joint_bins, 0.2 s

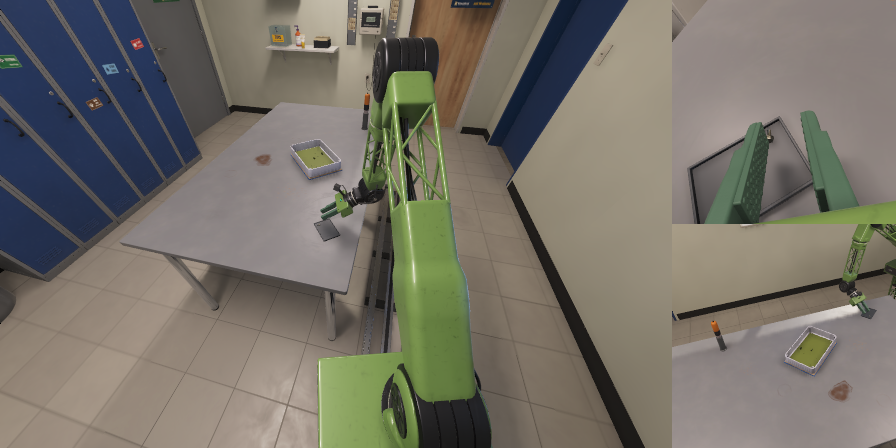R joints 0 50 118 80 60 14, 754 202 45, -3 86 -51, 100 4 0, 30. Torso joints 583. Base. Head -4 46. Camera 20 189 745, 69 -5 -72, -7 -100 0

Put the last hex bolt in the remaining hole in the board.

129 131 134 133 136 116 73 128 128 128 128 128 128
